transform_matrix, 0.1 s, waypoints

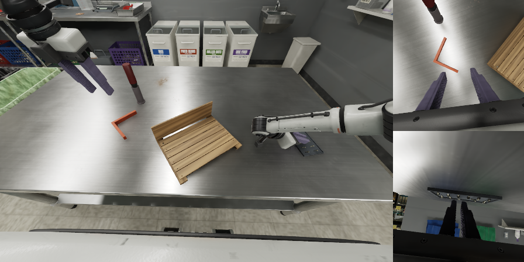R 496 -459 32, 10 -90 -41, 99 11 0, 11. L 514 329 255, 20 -4 -98, -17 -98 1, 56. Base. Head 2 51. Camera 146 2 501, 63 2 -78, 3 -100 0
right matrix: -0.044 0.994 0.098 0.496 0.412 0.108 -0.905 -0.459 -0.910 0.001 -0.414 0.032; gripper: 0.011
left matrix: 0.964 -0.175 0.202 0.514 -0.169 -0.985 -0.043 0.329 0.207 0.007 -0.978 0.255; gripper: 0.056
base: 0.000 0.000 0.000
head: 0.029 0.888

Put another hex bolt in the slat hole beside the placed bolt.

right matrix: -0.044 0.994 0.101 0.500 0.415 0.110 -0.903 -0.492 -0.909 0.002 -0.417 0.026
left matrix: 0.963 -0.178 0.203 0.514 -0.173 -0.984 -0.040 0.329 0.207 0.004 -0.978 0.255
head: 0.028 0.888
